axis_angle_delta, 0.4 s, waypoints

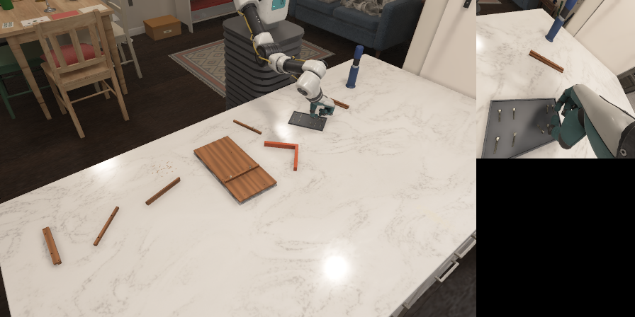R 594 -203 30, 0 0 -100, 10 100 0, 1, tips 18 35 106, 19 59 107, 6 43 74, -10 41 66, -22 40 59. Base. Camera 1312 -1149 832, -60 44 -67, 60 80 -1

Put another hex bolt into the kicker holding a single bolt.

position: 0.3 -0.7 -0.4; rotation: 0.79 0.40 0.46 0.4; gripper: 0.1; thumb: 0.0 0.1 0.0; index: 0.0 0.0 0.1; middle: 0.0 0.0 0.0; ring: 0.0 0.0 0.0; little: 0.0 0.0 -0.1
base: 1.9 -3.7 0.2
